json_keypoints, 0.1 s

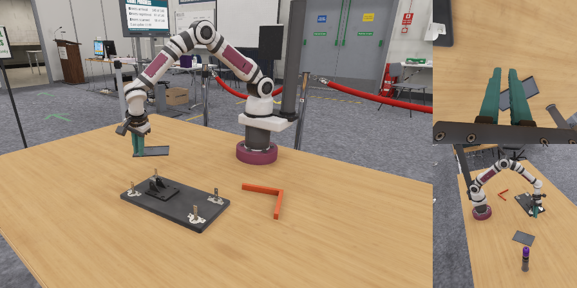R 379 -271 841, -17 -32 -93, 23 -93 28, 11. Camera 907 504 1232, -73 -57 -38, -62 79 0
{"arm": {"points": [399.3, -232.3, 952.5, 375.7, -256.3, 836.2, 382.9, -285.5, 845.0]}}

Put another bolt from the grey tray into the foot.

{"arm": {"points": [388.5, -253.6, 951.8, 368.2, -270.8, 833.7, 370.6, -300.9, 841.8]}}
